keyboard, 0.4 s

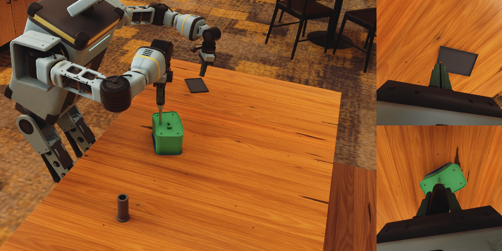R -56 935 1625, 1 100 1, 9 -1 100, 34. L 132 1056 2087, -15 99 -4, -23 1 97, 2. Base. Camera 1923, 3 55 84, 100 -6 0

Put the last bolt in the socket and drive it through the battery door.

R> x33 L> a32 r20 s80 k8 q20 j18 x1
